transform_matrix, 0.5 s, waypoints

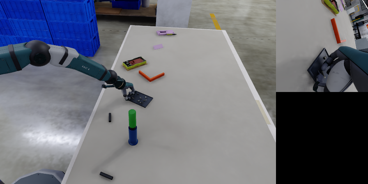R 522 -574 765, -20 -31 -93, 92 -39 -7, 5, tips 18 33 106, 18 62 108, 7 43 74. Base. Camera -297 -730 1551, 74 10 -66, 14 -99 0
matrix: 0.340 0.919 -0.200 0.522 0.869 -0.388 -0.307 -0.574 -0.360 -0.069 -0.930 0.765; gripper: 0.005; thumb: 0.018 0.033 0.106; index: 0.018 0.062 0.108; middle: 0.007 0.043 0.074
base: 0.000 0.000 0.000

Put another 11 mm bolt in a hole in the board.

matrix: 0.340 0.919 -0.200 0.522 0.869 -0.389 -0.307 -0.575 -0.360 -0.070 -0.930 0.760; gripper: 0.000; thumb: 0.017 0.037 0.106; index: 0.018 0.057 0.108; middle: 0.007 0.043 0.073
